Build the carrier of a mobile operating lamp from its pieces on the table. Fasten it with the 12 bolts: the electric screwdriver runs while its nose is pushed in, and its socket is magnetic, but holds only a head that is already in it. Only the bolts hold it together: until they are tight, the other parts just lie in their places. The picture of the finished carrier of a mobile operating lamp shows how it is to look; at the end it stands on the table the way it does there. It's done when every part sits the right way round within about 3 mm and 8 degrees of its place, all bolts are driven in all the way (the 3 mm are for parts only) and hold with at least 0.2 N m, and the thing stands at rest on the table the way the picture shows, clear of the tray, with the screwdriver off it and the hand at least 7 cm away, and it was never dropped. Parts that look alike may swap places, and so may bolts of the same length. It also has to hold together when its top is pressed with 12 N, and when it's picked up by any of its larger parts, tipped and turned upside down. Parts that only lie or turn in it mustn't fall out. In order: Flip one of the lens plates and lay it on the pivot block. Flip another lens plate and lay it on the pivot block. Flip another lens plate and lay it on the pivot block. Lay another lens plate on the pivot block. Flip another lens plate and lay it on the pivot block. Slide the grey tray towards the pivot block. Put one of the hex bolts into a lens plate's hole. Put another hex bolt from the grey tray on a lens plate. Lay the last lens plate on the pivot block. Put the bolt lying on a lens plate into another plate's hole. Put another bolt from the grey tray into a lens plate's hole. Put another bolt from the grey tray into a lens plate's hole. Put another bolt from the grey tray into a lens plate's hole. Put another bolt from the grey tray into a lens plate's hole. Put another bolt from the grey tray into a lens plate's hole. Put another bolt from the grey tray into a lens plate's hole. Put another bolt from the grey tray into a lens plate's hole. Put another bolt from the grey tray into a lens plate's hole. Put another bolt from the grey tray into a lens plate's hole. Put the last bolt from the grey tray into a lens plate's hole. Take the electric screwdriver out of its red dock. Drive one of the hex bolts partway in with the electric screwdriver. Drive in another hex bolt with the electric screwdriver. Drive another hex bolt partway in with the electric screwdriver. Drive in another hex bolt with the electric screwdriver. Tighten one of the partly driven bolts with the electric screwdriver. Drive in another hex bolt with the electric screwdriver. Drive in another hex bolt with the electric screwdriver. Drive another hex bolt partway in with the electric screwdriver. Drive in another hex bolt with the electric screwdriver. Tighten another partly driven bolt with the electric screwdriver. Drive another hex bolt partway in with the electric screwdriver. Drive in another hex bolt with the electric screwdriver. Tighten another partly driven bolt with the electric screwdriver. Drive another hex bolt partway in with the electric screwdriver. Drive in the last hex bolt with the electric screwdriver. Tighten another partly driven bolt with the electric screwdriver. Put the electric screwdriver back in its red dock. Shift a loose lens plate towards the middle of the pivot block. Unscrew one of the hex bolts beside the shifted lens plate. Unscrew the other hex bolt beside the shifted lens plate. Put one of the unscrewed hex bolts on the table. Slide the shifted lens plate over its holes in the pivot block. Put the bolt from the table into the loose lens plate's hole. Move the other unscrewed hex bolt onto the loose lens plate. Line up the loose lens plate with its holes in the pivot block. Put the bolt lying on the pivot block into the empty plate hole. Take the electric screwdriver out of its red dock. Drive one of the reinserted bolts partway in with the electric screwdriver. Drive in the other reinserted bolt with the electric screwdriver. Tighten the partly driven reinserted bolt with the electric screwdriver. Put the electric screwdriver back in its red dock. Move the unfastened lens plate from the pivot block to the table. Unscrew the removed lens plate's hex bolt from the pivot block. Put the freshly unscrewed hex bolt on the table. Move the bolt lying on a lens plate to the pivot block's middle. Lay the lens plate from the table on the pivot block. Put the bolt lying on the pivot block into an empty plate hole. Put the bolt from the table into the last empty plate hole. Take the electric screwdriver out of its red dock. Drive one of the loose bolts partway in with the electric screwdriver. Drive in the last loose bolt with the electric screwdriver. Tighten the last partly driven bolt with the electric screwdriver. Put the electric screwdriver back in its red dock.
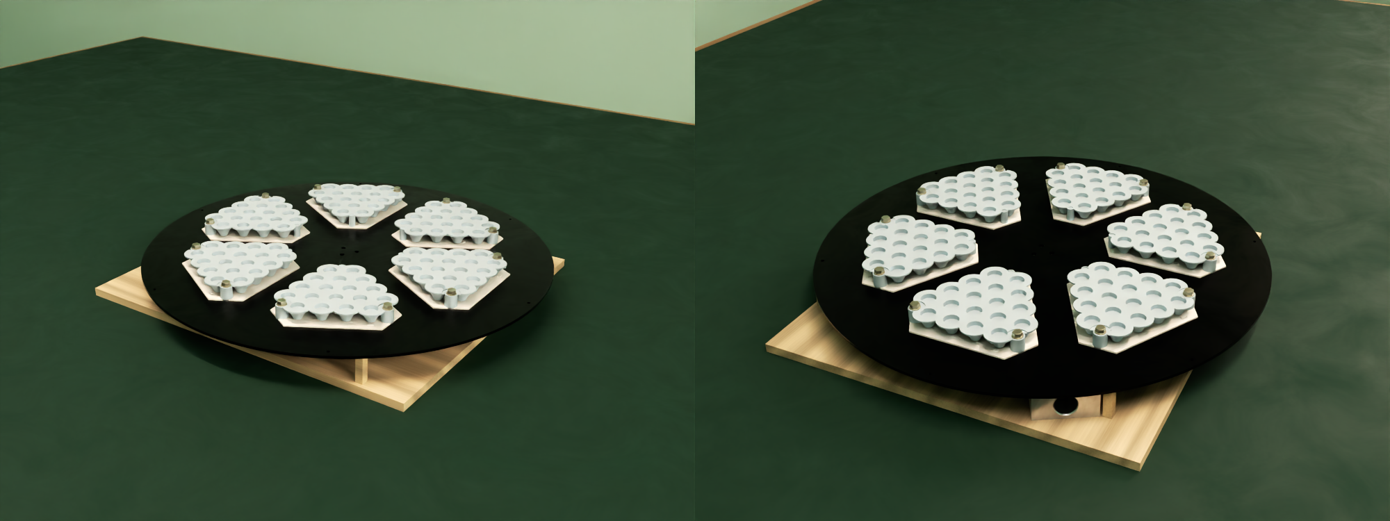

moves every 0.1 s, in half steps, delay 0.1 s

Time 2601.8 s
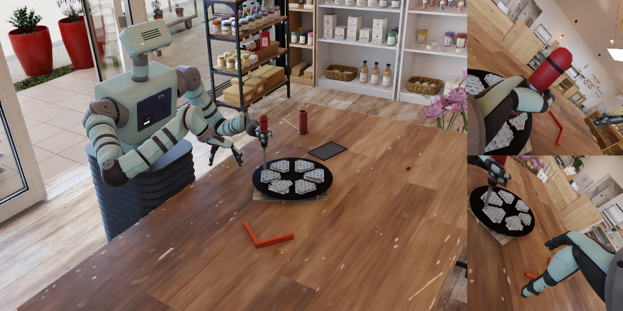C529 R478700599502600500600498496081t513489603i518587605m503589605e394687569 L512709646469500405405491530000t529447586i517470558m505470557e468739752

hold
hold
hold
L497496500
L496496499
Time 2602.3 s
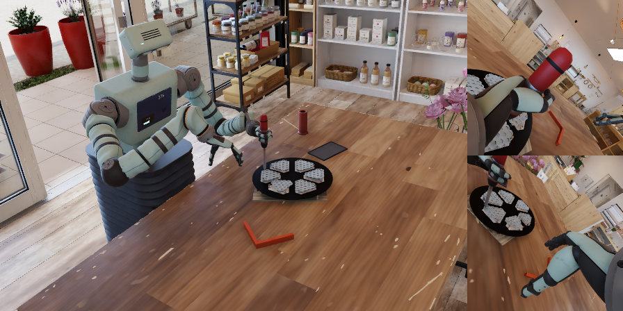C529 R478700599502600500600498495081t513489603i518587605m503589605e394687569 L512709646469500405405491530000t529447586i517470558m505470557e468739752

hold
L496498499
L497500500
L499504501500500500500
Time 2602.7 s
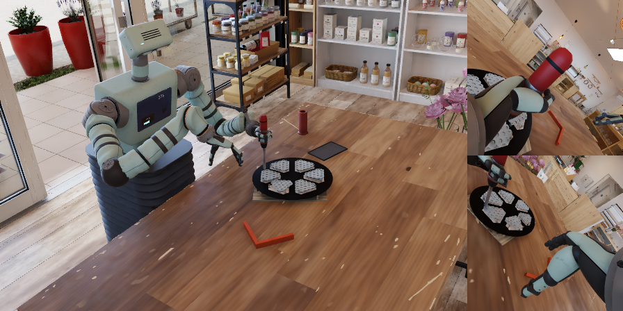C529 R478700599502600500600498496081t513489603i518587605m503589605e394686569 L512709646469500405405491530000t529447586i517470558m505470557e468740751

L500508500499500501500
L500508500
hold
L499504499
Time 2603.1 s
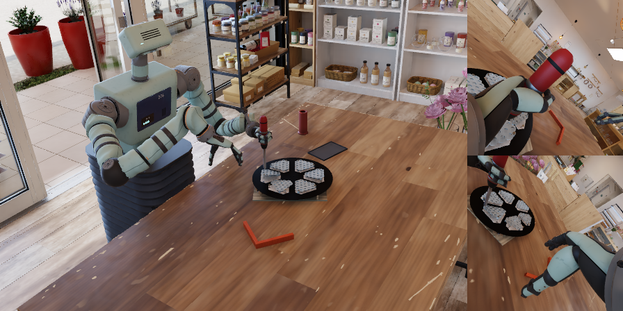C529 R478700599502600500600498496081t513489603i518587605m503589605e394687569 L512710646469501405405491530000t529447586i517470558m505470557e468739752

hold
hold
hold
L497502500
